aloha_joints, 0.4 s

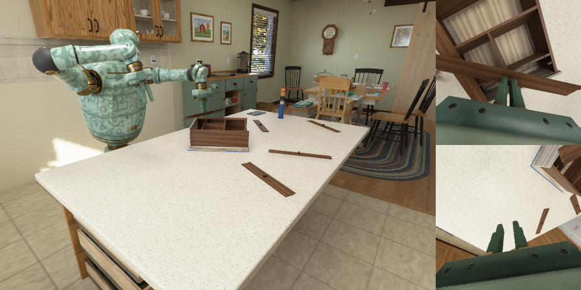R joints 141 58 -108 117 -115 99 -123, 514 -267 1057, 38 0 -93, 46 87 19, 20. L joints 104 24 -84 83 122 -111 78, 592 98 941, 11 -5 -99, -30 -96 2, 7. Torso joints 227. Base. Camera 1214 -1100 1240, -38 86 -35, 91 41 0
[1.820, 0.415, -1.464, 1.455, 2.132, -1.930, 1.363, 0.06, 2.462, 1.010, -1.880, 2.039, -2.007, 1.730, -2.147, 0.18, 0.227, 0.000, 0.000, 0.000]

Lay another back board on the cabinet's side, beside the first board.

[1.908, 0.401, -1.614, 1.236, 2.354, -1.960, 1.833, 0.00, 2.462, 1.010, -1.879, 2.039, -2.006, 1.731, -2.147, 0.18, 0.227, 0.000, 0.000, 0.000]
